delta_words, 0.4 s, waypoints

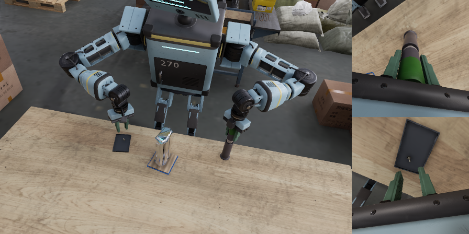R -190 928 914, 0 100 0, -84 0 -54, 31. L 323 856 833, 0 100 0, 61 0 -79, 36. Base. Camera 1007, 5 67 74, 100 -8 0

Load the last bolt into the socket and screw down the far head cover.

R near 1 tipaway 0 open 4 L right 0 ccw 1 close 9 B500500500
